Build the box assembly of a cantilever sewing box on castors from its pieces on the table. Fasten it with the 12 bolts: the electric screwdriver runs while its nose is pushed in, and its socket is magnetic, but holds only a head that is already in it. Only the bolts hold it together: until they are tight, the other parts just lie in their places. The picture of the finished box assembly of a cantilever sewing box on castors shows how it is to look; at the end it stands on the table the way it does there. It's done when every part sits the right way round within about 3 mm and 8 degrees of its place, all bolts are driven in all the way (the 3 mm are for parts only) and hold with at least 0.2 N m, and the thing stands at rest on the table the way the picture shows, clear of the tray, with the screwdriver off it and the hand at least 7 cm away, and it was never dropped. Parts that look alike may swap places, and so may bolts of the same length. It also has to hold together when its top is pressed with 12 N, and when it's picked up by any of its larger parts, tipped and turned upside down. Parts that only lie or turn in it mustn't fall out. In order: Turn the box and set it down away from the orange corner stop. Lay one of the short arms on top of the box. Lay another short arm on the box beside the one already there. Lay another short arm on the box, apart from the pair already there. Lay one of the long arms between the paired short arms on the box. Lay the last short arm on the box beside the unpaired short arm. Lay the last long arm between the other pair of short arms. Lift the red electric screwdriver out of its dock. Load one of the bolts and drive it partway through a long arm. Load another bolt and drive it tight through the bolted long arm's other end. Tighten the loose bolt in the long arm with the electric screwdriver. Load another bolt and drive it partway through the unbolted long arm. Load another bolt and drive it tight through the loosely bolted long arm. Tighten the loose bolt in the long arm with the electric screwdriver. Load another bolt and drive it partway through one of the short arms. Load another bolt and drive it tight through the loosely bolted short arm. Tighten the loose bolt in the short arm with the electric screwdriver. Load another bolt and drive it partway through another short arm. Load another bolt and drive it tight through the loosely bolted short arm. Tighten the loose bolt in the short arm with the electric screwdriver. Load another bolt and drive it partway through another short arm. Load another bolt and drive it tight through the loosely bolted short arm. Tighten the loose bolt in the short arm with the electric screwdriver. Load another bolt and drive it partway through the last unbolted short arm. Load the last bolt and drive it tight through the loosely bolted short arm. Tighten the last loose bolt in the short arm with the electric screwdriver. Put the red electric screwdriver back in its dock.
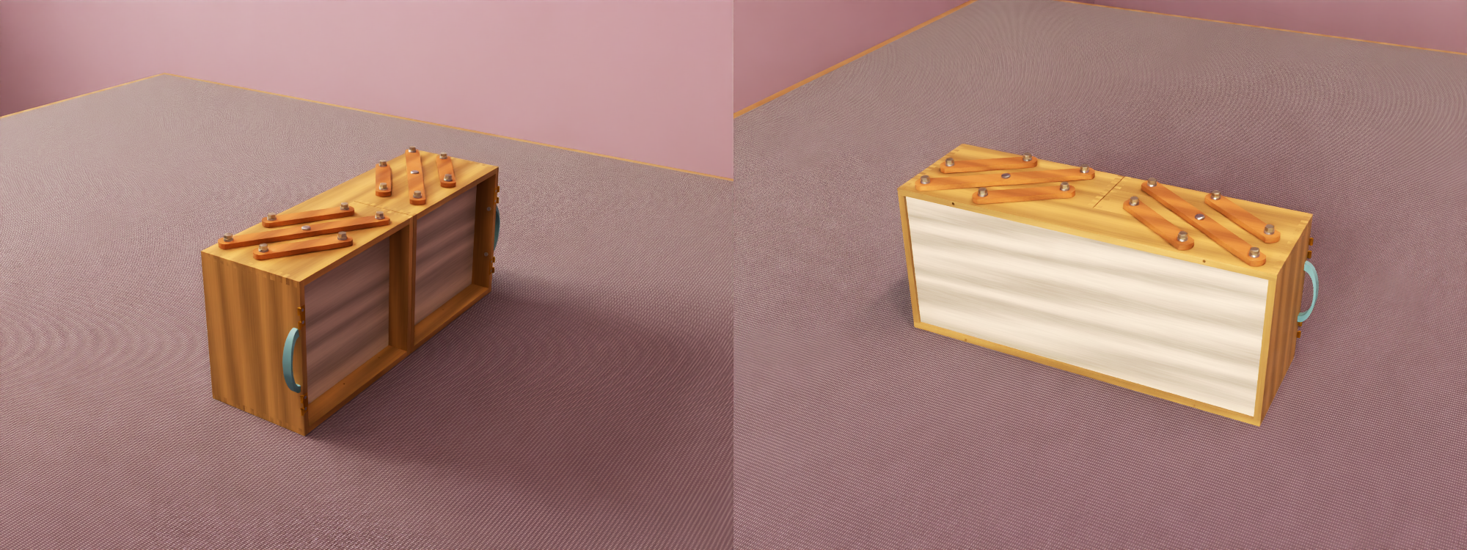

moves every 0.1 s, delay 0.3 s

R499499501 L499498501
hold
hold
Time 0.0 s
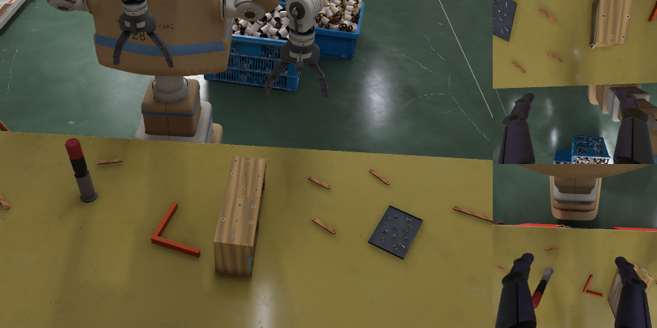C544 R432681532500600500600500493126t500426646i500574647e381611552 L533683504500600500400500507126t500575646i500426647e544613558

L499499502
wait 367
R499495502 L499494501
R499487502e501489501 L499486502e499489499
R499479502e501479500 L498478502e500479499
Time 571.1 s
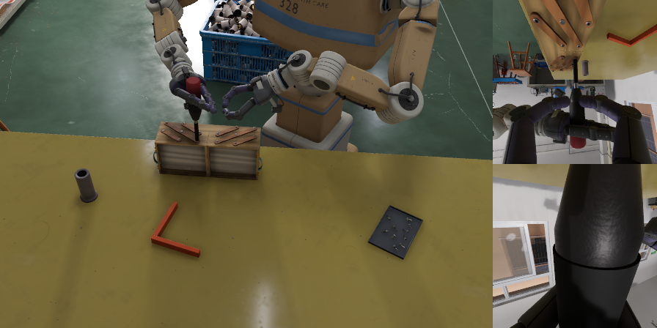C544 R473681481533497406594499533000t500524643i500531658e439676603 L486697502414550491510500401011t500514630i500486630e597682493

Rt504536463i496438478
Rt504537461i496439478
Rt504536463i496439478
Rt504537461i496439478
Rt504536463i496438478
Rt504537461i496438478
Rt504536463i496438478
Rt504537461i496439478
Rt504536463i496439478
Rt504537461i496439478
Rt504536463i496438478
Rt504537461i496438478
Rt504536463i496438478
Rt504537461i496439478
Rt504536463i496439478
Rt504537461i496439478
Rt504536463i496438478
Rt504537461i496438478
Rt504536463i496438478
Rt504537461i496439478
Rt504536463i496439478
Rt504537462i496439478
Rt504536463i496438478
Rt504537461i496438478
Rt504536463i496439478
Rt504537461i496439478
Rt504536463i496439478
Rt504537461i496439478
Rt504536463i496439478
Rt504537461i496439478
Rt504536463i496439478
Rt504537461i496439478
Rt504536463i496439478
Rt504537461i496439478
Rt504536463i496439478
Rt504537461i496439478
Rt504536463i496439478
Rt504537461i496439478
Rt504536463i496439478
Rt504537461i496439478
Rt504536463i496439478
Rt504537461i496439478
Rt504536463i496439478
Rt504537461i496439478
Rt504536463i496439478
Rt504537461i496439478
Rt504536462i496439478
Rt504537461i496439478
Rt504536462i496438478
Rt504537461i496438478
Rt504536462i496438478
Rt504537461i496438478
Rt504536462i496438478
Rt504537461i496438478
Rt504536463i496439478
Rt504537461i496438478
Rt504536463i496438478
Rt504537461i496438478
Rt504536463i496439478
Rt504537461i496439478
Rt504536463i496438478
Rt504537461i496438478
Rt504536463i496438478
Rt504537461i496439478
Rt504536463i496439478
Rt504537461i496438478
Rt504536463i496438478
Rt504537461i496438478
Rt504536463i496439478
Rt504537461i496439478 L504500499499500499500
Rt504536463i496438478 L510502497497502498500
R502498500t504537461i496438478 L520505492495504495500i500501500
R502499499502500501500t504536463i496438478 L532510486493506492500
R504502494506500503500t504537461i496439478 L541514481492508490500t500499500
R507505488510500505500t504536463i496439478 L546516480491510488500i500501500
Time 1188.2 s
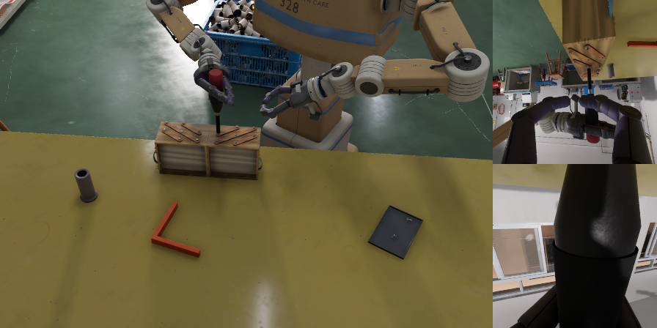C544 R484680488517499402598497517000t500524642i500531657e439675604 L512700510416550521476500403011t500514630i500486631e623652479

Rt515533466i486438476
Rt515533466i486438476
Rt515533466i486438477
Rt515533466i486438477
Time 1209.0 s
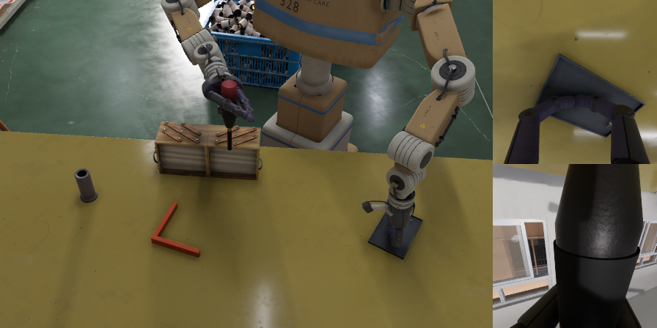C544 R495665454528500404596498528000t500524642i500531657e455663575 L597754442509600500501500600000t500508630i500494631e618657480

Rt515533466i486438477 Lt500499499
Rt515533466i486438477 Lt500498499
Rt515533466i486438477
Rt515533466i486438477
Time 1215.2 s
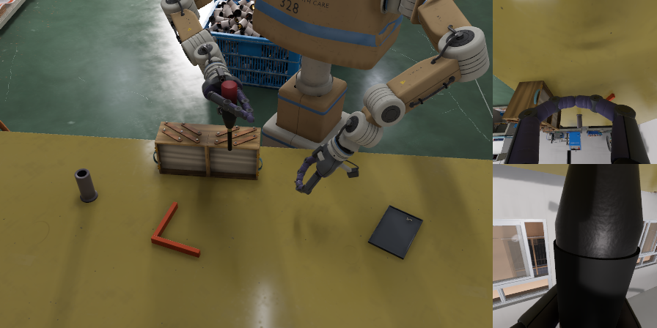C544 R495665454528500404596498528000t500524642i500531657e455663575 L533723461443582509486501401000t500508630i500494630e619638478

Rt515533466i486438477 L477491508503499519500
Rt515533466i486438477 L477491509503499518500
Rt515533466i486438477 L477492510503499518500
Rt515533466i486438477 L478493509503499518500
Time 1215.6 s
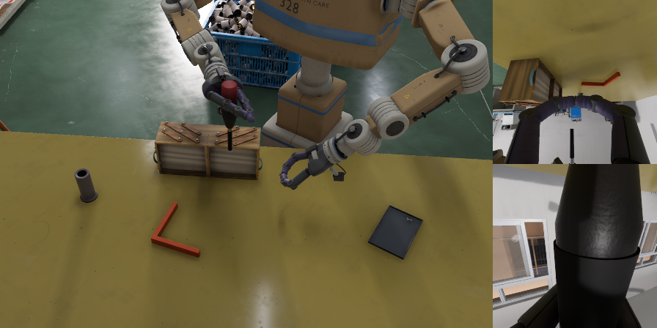C544 R495665454528500404596498528000t500524642i500531657e455663575 L523720464424564512485500401000t500508630i500494630e622647479

Rt515533466i486438477 L478493509503499519500
Rt515533466i486438477 L477493509503499519500
Rt515533466i486438477 L476493509503500518500
Rt515533466i486438477 L477492509502500518500
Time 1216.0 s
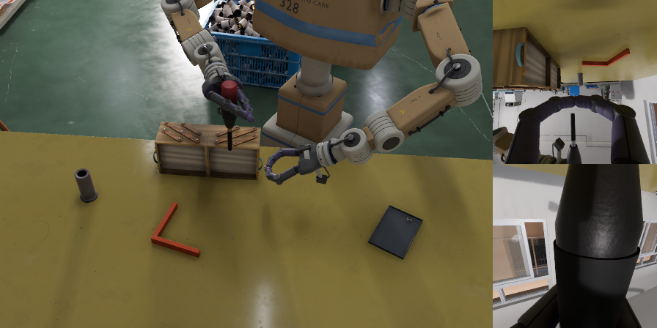C544 R495665454528500404596498528000t500524642i500531657e455663575 L513716467411543513486500401000t500508630i500495630e621657480

Rt515533466i486438477 L478492510502499517500t500498499
Rt515533466i486438476 L478493510502499514500
Rt515533466i486438476 L478494509502499511500
Rt515533466i486438477 L481496506501499507500
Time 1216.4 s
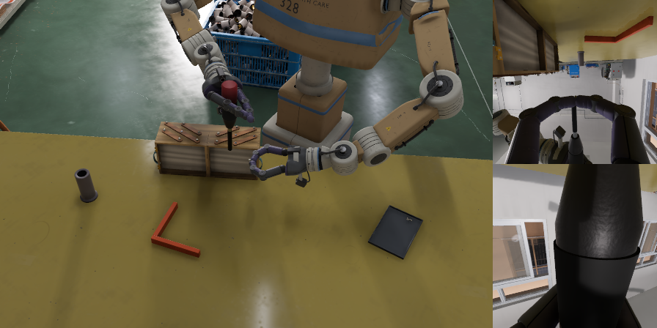C544 R495665454528500404596498528000t500524642i500531657e455663575 L503713470403518515485500401000t500508630i500495630e615669484

Rt515533466i486438477 L485498505501499504500
Rt515533466i486438477 L490498504
Rt515533466i486438477 L493498502
Rt515533466i486438477
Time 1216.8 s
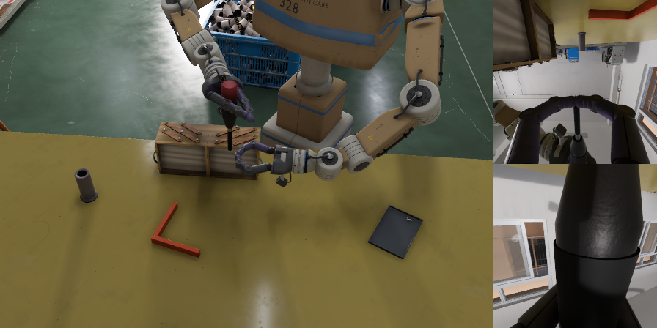C544 R495665454528500404596498528000t500524642i500530657e455663575 L494711473401502514486500401000t500508630i500495630e607678488

Rt515533466i486438477
Rt515533466i486438477
Rt515533466i486438477
Rt515533466i486438477
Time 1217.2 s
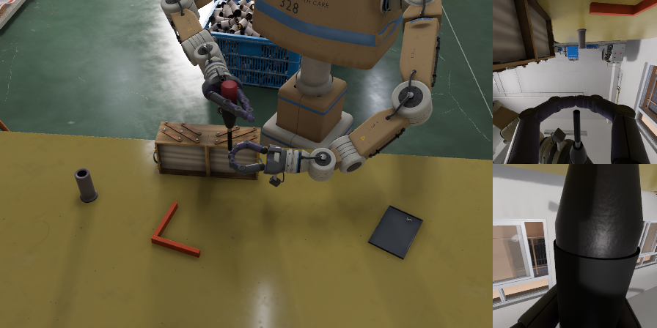C544 R495665454528499404596498528000t500524642i500531657e455663575 L490711473401500514486500401000t500508630i500495630e603679490

Rt515533466i486438477
Rt515533466i486438477
Rt515533466i486438477
Rt515533466i486438477
Rt515533466i486438477
Rt515533466i486438477
Rt515533466i486438477
Rt515533466i486438477
Rt515533466i486438476
Rt515533466i486438476
Rt515533466i486438477 Li500502499
Rt515533466i486438477
Rt515533466i486438477
Rt515533466i486438477
Rt515533466i486438477
Rt515533466i486438477
Rt515533466i486438477
Rt515533466i486438477
Rt515533466i486438477
Rt515533466i486438477
Rt515533466i486438477
Rt515533466i486438477
Rt515533466i486438477
Rt515533466i486438477
Rt515533466i486438477
Rt515533466i486438477
Rt515533466i486438477
Rt515533466i486438477
Rt515533466i486438476
Rt515533466i486438476
Rt515533466i486438477
Rt515533466i486438477
Rt515533466i486438477
Rt515533466i486438477
Rt515533466i486438477
Rt515533466i486438477
Rt515533466i486438477
Rt515533466i486438477
R500498502t515533466i486438477
R499499502501501500500t515533466i486438477 Li500502500
R499501502501502500500t515533466i486438477
R499503502500502500500t515533466i486438477 Lt500498498
R499504502500502500500t515533466i486438477 Li500502499
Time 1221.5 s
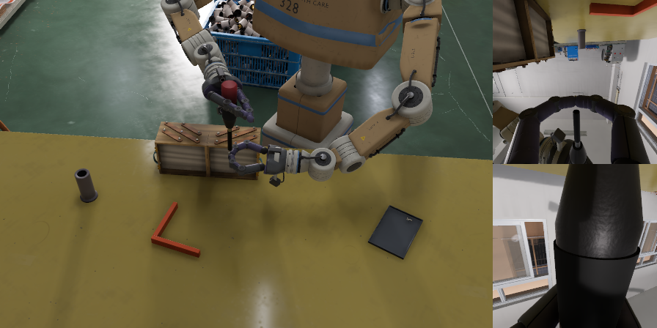C544 R495665454528500404596498528000t500524642i500531657e455663575 L490711473401500513487500401000t500508630i500495630e604679490

R498503502t515533466i486438477
R499500502501501500500t515533466i486438477
Rt515533466i486438477
Rt515533466i486438477
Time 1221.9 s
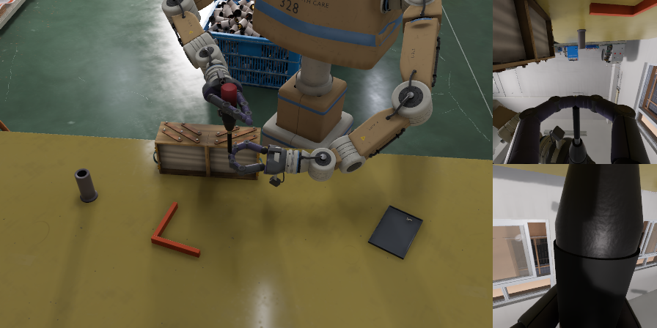C544 R494667454525499403597498525000t500524642i500531657e455665575 L490711473401500513487500401000t500508630i500495631e603679490

Rt515533466i486438476
Rt515533466i486438476
Rt515533466i486438477
Rt515533466i486438477
Rt515533466i486438477
Rt515533466i486438477
Rt515533466i486438477
Rt515533466i486438477
Rt515533466i486438477
Rt515533466i486438477
Rt515533466i486438477
Rt515533466i486438477
Rt515533466i486438477
Rt515533466i486438477
Rt515533466i486438477
Rt515533466i486438477
Rt515533466i486438477
Rt515533466i486438477
Rt515533466i486438477
Rt515533466i486438477
R500498501t515533466i486438476
Rt515533466i486438476
R499499502t515533466i486438477
R499500502t515533466i486438477
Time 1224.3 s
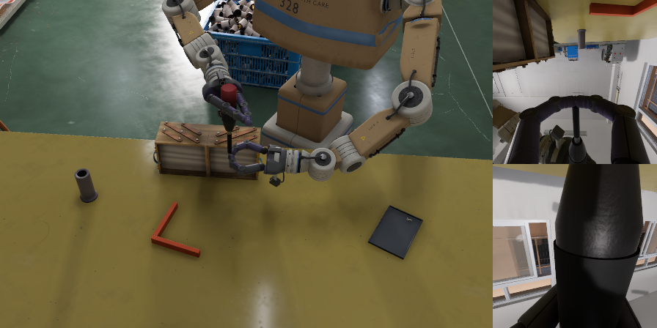C544 R494667454524499403597498524000t500524642i500531657e455665575 L490711473401500513487500401000t500508630i500495631e603679490

R500500502t515533466i486438477
R502499502501499500500t515533466i486438477 Lt500498499
R503498502501497501500t515533466i486438477
R503498502500495501500t515533466i486438477 L500497502
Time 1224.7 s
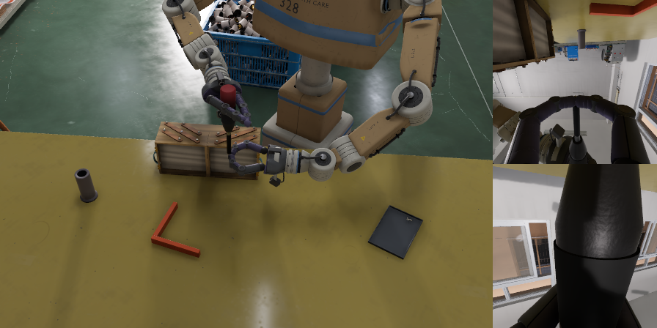C544 R494668454524499403597498524000t500524642i500531657e455666575 L490711473401500514487500401000t500508630i500495631e603679490

R502498503500496500500t515533466i486438477
R500499502t515533466i486438477
R498499501501502500500t515533466i486438477
R498499501501504500500t515533466i486438477
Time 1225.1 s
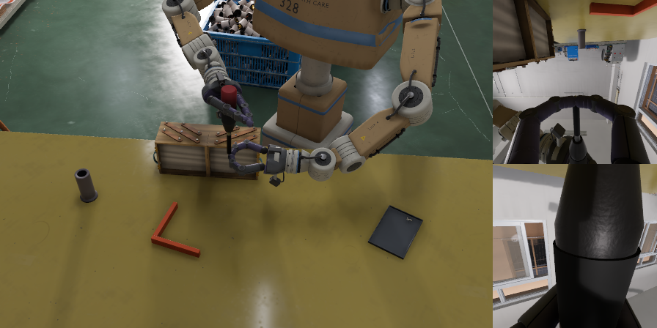C544 R495668454529499404596499529000t500524642i500531657e455665575 L490710473401500513487500401000t500508630i500495631e604679490

R497498501501506500500t515533466i486438477
R497498501500507500500t515533466i486438477
R498498501500506500500t515533466i486438477
R499499502500505500500t515533466i486438477
